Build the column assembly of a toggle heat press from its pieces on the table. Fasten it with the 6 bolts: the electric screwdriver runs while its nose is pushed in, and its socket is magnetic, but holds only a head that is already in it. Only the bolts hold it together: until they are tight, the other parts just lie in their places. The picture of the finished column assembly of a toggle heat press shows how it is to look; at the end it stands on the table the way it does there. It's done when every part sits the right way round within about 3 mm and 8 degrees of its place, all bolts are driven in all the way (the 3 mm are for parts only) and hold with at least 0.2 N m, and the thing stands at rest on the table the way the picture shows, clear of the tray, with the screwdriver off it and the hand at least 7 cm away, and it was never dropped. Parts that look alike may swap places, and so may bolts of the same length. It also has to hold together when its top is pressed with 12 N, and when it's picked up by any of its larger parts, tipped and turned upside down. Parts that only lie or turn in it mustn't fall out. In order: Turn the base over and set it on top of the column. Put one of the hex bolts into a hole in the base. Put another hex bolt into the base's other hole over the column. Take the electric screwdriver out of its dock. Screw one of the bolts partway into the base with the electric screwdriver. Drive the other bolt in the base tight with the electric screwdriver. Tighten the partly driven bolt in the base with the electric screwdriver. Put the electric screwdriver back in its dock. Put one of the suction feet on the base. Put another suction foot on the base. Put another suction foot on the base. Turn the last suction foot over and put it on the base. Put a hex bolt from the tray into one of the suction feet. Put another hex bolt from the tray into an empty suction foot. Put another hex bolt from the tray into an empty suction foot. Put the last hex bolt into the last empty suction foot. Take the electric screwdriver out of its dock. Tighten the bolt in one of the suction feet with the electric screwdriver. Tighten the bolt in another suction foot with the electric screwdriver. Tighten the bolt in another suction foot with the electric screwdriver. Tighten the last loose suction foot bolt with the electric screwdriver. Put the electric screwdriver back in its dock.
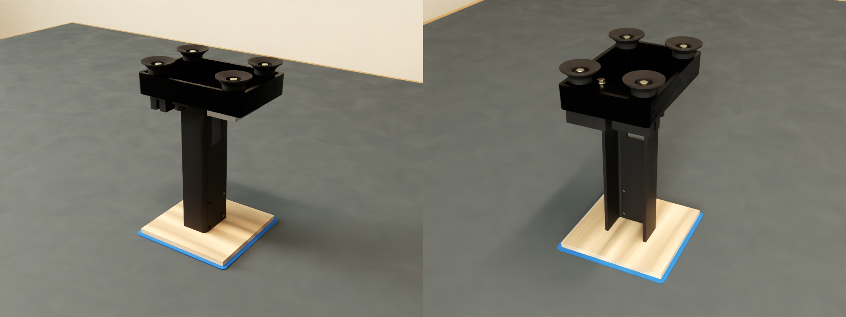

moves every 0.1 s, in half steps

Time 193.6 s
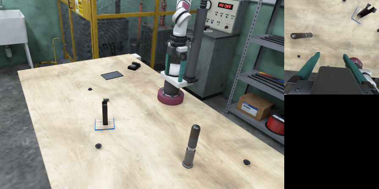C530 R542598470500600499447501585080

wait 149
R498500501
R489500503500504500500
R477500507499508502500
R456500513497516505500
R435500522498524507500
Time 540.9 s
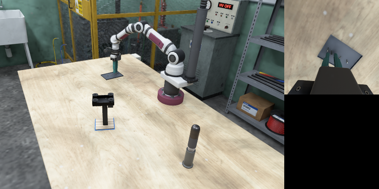C530 R459674639499600496455496411014

hold
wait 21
R498500501500500500496
R496506501500496500500
R494510502500490500500
R496512501
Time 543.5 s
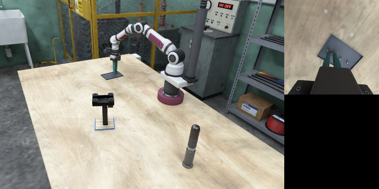C530 R459675639499600496458496410010

R498512501
R498510501
R498508501
hold
hold
R500502500500500500497
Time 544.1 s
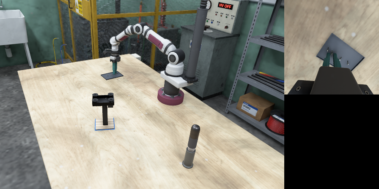C530 R458677639499600496459496409010

hold
hold
R500502500500500500497
hold
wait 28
R500498500
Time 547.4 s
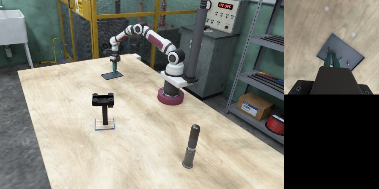C530 R458677640499600496458496409006

R501482498
R500464494
R500462479499500502500
R499466463498502507500
R497462442497504511500
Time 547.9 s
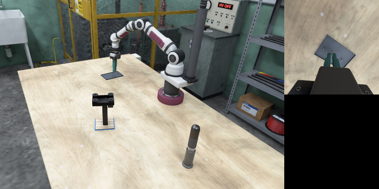C530 R458670635497600496458495409006

R496452424498504513500
R496446411498504515500
R496444409499502517500
R496442409499502519500
R496440411501500518500
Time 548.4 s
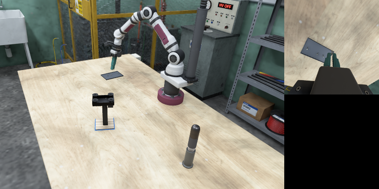C530 R457654611479598498457489411006

R496440411504500520500
R496440409503498522500
R495440407503496524500
R495440407504496526500
R493446408504494528500
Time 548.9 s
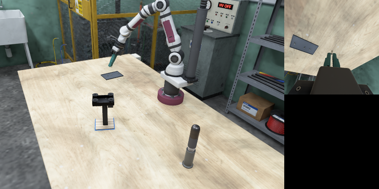C530 R456639587458591503461485409006

R492454404504492528500
R490468398504492526500
R491480392503490524500
R493488387503490524500
R498490384503488522500
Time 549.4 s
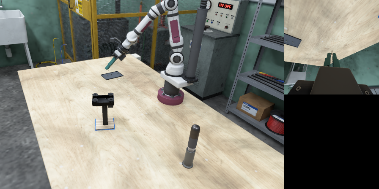C530 R454634561438578503473482406006

R504490382503488522500
R508488381503486522500
R516488380503484522500
R523492382504484522500
R527494388504482522500
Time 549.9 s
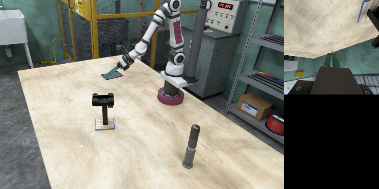C530 R458632531424565499487484402006

R532494392504482522500
R540496396506482521500
R547496400506482521500
R553496405507480523500
R558494407507480525500
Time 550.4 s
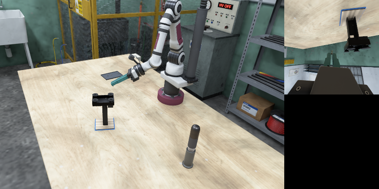C530 R470631506413548491505490401006

R563492410508482527500
R566492415506484527500
R569496425504486528500
R568496434504488528500
R555496448503490522500
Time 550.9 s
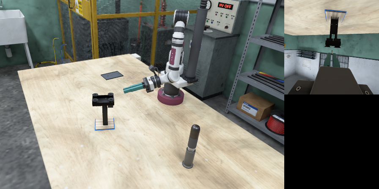C530 R488629487405526483518499402006

R537500464501492516500
R510508478498496509500
R490512486499498504500
R489510493
hold
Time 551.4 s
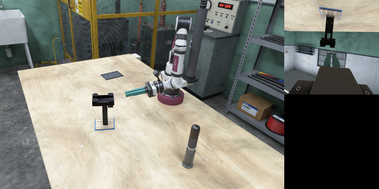C530 R489631482404520481520500402006

hold
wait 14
R498500501
R491500498
R480498496
R466498491
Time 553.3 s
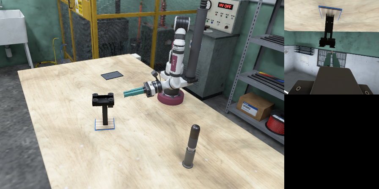C530 R486631482404520480520500402006

R455500489
R448502486
R446502487
R452500487
R462502491
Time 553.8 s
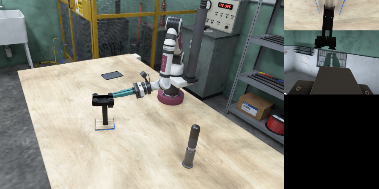C530 R473631478404520481520500402006

R477506494
R491510497
hold
hold
hold
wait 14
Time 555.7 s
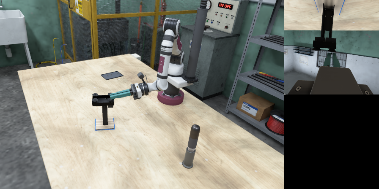C530 R471632478404520480520500402006

R500504500498500499500
R501506502496502499500
R501506502
R500506500
hold
